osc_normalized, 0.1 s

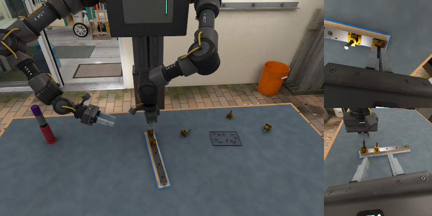R 396 -186 165, 12 91 -39, 95 0 30, 46. L 350 -15 73, 0 0 -100, -99 -15 0, 7. Camera 1056 -33 777, -77 8 -64, 10 100 1

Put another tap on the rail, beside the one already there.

[0.000, 0.000, 0.000, 0.000, 0.000, 0.000, 0.17, 0.002, 0.000, -0.012, 0.000, 0.000, 0.000, 1.00]
